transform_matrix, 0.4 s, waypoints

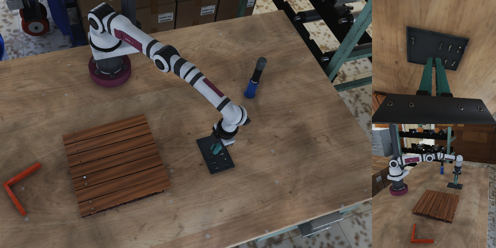R 485 272 45, -6 -9 -99, 99 11 -7, 6. Camera 1003 -117 1210, -47 24 -85, 32 94 8
matrix: -0.114 0.992 -0.061 0.485 0.990 0.109 -0.088 0.272 -0.081 -0.070 -0.994 0.045; gripper: 0.006

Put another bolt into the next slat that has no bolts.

matrix: 0.012 0.975 -0.221 0.510 0.966 0.046 0.254 0.127 0.258 -0.217 -0.941 0.082; gripper: 0.000
